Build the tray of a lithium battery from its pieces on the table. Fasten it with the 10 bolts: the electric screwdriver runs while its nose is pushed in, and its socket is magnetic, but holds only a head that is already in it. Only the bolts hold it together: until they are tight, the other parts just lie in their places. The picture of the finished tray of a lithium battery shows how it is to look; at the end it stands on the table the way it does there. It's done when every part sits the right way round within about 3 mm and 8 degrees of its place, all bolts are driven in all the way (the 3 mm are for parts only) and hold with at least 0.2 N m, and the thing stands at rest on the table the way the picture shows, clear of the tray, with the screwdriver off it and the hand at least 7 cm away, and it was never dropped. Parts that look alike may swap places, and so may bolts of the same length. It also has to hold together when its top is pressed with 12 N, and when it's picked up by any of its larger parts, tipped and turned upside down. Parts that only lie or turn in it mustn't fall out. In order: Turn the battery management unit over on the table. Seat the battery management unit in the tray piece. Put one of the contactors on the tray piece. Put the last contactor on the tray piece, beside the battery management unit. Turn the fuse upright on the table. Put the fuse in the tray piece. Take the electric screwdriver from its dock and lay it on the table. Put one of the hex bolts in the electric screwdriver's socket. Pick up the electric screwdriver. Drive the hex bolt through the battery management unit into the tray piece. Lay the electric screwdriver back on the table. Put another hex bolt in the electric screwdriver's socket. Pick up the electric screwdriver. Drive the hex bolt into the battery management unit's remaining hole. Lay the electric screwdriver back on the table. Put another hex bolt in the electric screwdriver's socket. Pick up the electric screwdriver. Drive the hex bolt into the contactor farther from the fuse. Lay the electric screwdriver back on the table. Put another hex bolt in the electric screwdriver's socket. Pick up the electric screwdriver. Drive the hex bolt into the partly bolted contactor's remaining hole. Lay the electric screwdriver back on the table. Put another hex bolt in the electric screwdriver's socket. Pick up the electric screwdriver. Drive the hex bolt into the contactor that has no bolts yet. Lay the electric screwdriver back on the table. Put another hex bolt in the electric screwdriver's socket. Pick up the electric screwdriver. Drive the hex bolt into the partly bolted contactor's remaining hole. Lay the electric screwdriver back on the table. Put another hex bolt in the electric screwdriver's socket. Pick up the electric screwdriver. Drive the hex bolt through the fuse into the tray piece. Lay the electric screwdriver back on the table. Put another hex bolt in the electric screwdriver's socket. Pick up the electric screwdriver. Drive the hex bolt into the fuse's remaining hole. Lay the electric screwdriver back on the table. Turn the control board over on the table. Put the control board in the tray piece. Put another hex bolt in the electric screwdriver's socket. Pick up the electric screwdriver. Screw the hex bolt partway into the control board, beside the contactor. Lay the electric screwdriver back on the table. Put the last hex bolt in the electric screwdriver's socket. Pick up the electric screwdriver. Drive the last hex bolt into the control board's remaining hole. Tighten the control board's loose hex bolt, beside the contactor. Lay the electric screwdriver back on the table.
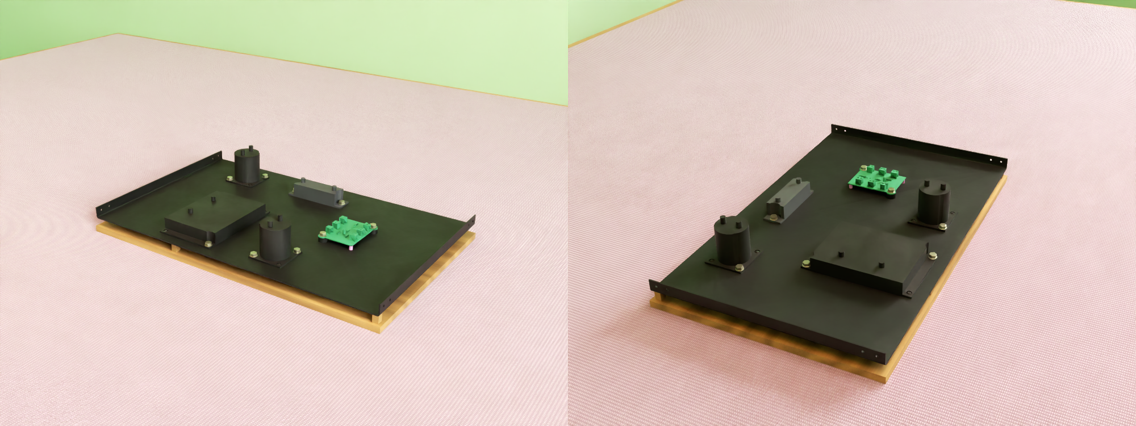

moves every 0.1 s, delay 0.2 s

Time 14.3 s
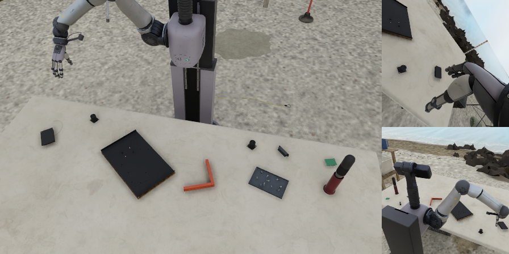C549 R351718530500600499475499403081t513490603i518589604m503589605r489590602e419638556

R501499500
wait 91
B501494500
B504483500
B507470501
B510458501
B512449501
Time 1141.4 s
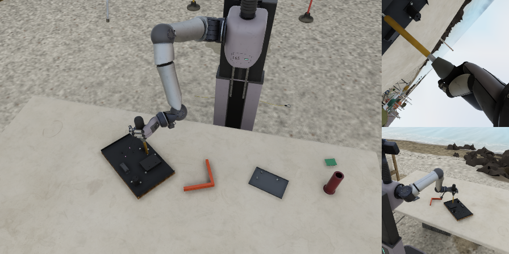C549 R440724439404518523477500403000t512538601i518541603m504539602r490537599e475652490

R475500479
R472501477
R472501476t506521490
R474501477499499501500
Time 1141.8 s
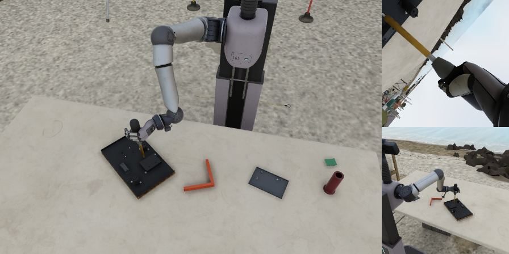C549 R434725433404518523477500403000t512538601i518542603m504539602r490537599e474655489

R477504480
R480507484
R486512489t506522489
R492517494
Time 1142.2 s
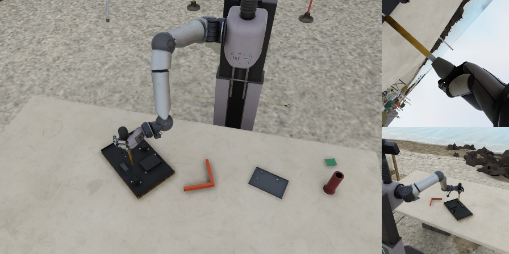C549 R424726426404517523477499403000t513537602i518541603m504539601r490537599e475662486

R497521497
R499522498
R501515499
hold
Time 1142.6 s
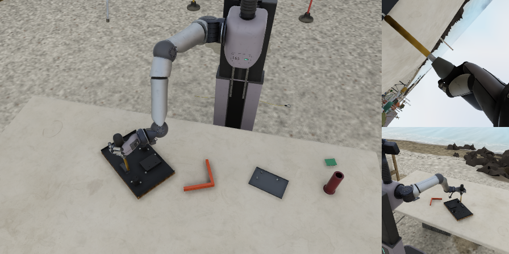C549 R421733423404517522477499403000t513537601i518541603m504539601r490537599e476669484

hold
hold
hold
R501498501
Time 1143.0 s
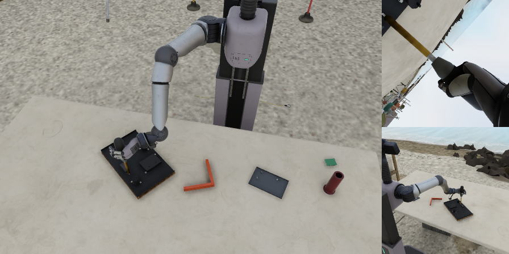C549 R421736423404517522477499403000t513537601i518541603m504539601r490537599e477671484

hold
R501499502
R501501502
R501502502
R502502501
R502502501
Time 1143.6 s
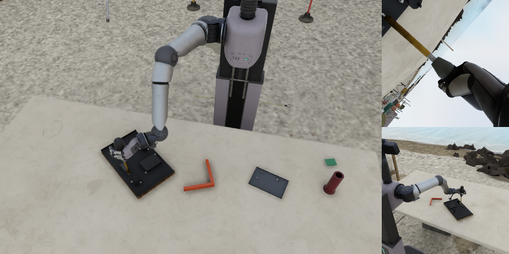C549 R420737423404517522477499403000t513537601i518541603m504539601r490537599e477671484

R502502501
hold
hold
R501500500
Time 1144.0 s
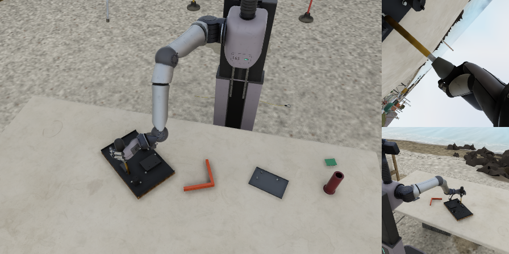C549 R421738423404517522477498403000t512537601i518541603m504539601r490537599e477672483

R501498500
hold
R501498501
hold
Rt507522489
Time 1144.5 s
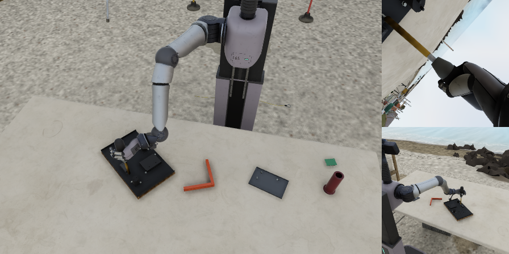C549 R421738423404518522477499403000t512537601i518541603m504539601r490537599e477672483

hold
hold
hold
hold
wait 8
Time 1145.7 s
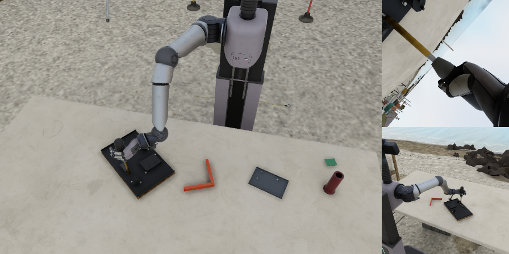C549 R421738423404518522477499403000t513537602i518541603m504539601r490537599e477672483

R501497501
R500494501
R500493501
hold
hold
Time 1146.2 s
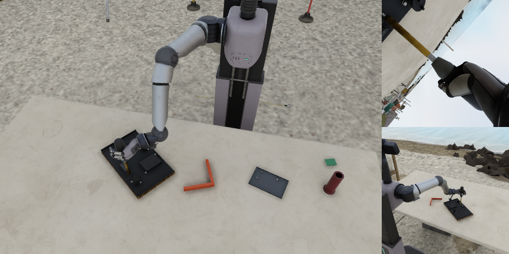C549 R420737423404517522477499403000t513537602i518542603m504539601r490537599e477671484

hold
hold
hold
hold
hold
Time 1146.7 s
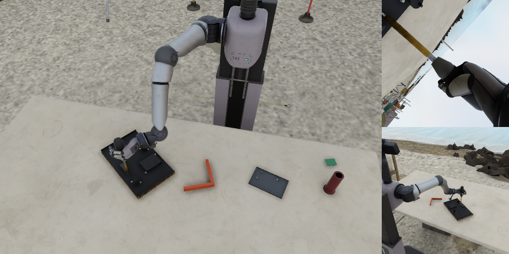C549 R420737423404517522477499403000t513537602i518542603m504539601r490537599e477671484

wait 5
Rr500499499
hold
hold
hold
hold
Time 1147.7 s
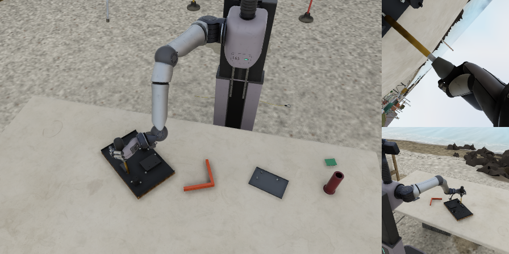C549 R420737423404517522477499403000t513537602i518541603m504539601r490537600e477671484

hold
Ri498478486r500500501
hold
hold
Rr501498499
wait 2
Rr500498499
hold
R501498502
R500499505r500499499
R499499507
R498499507
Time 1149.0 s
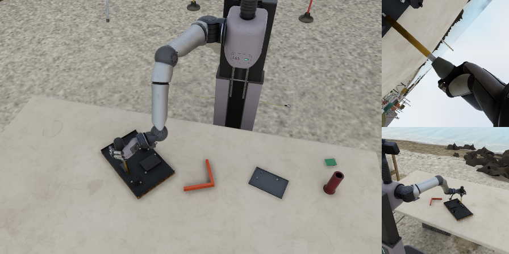C549 R420737423404517522477499403000t513537602i518541603m504539601r490536599e477671484

R498498506r500501500
hold
hold
hold
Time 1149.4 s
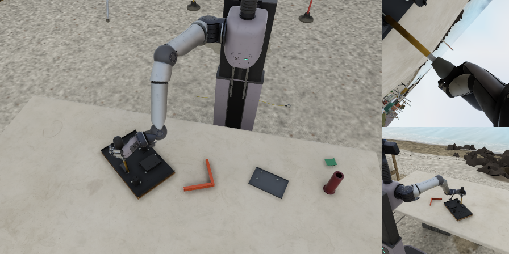C549 R419737425404517522477499403000t513537602i518541603m504539601r490537599e476670485

R502498501
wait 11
R501499501t507522489
hold
R502500500
hold
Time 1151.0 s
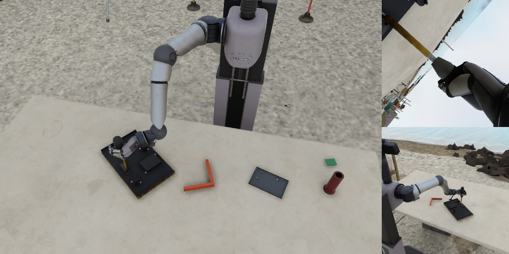C549 R419737426404517522477499403000t513537602i518541603m504539601r490537599e476670485

hold
hold
hold
hold
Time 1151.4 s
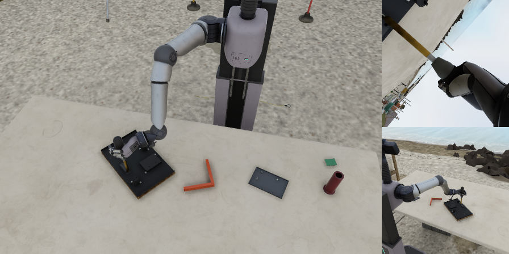C549 R419737425404518522477499403000t513537602i518541603m504539601r490538599e476671484

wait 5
Rr500501500
hold
hold
hold
Rt508522489
hold
R502497500
R503496500t508523488
R503495501
hold
hold
hold
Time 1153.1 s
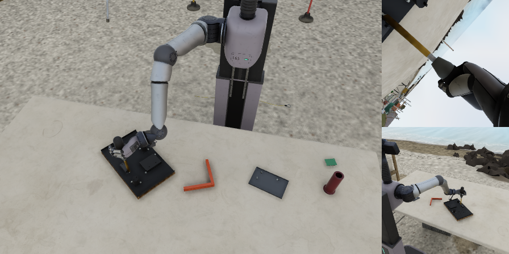C549 R420737425404518522477499403000t513537602i518542603m504538601r490539599e476670484

hold
hold
hold
hold
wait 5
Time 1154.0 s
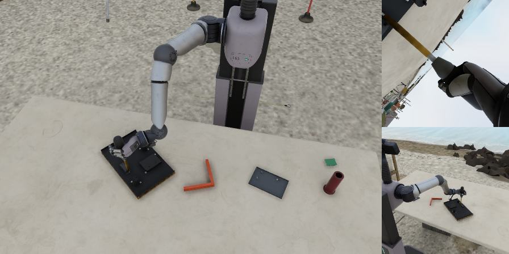C549 R420737425404517522477499403000t513537602i518542603m504538601r490539599e476670485

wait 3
R501498500
hold
R500498500
R500499500
R500499501
R501500501
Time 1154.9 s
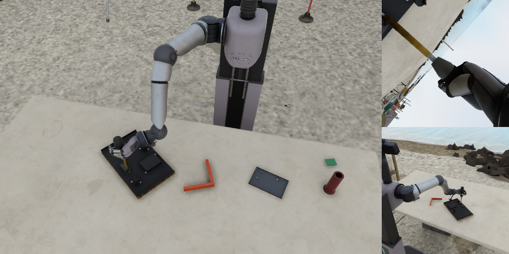C549 R419737425404517522477499403000t513537602i518542603m504538601r490539599e476670484

R501501501
hold
R502500500
hold
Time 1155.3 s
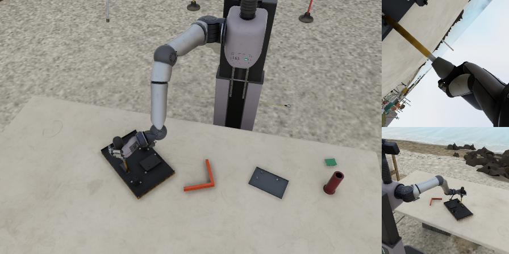C549 R419737425404517522477499403000t513537602i518542603m504538601r490539599e476671484

hold
R501500501
R501498501
hold
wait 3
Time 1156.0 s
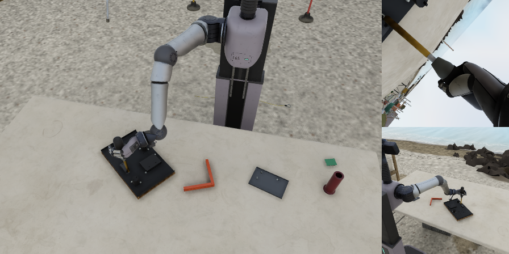C549 R419737425404518522477499403000t513537602i518542603m504538601r490539599e476671484

hold
hold
hold
Rr500501500
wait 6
R501498501
R502497501
R502496501
hold
hold
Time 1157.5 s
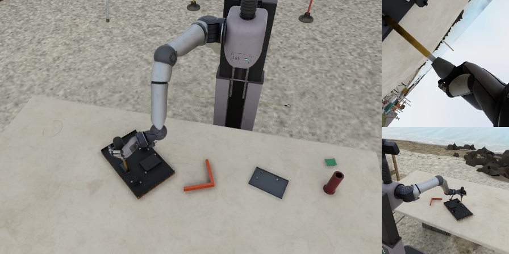C549 R419737425404517522477499403000t513537602i518542603m504538601r490540599e476671484

hold
hold
hold
hold
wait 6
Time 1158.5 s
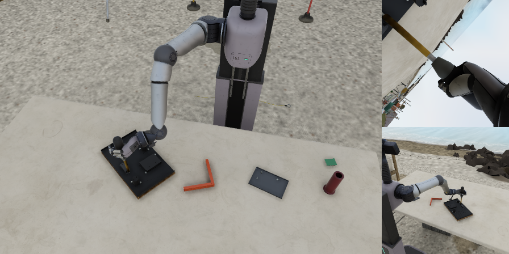C549 R419737425404517522477499403000t513537602i518542603m504538601r490540599e476670484

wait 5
R500498501
R499499501
hold
R500500501
R501500501
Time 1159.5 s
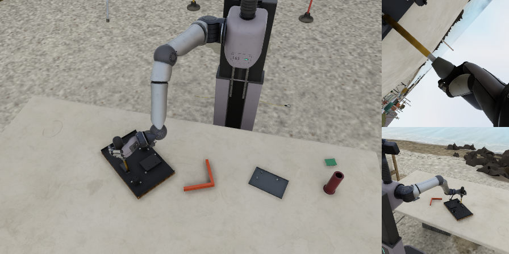C549 R419737425404517522477499403000t513537602i518542603m504538601r490540599e476671484

R502501501
hold
R501498501
hold
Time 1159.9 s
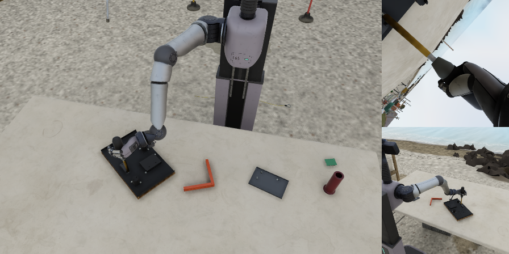C549 R419737425404517522477498403000t513537602i518542603m504538601r490540599e476671484

hold
hold
hold
hold
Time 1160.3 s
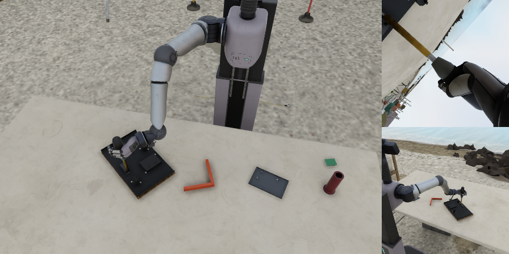C549 R419737425404517522477499403000t513537601i518542603m504538601r490540599e476671484

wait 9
Rr500501500
hold
R501497500
hold
R501497499
hold
R501497500
hold
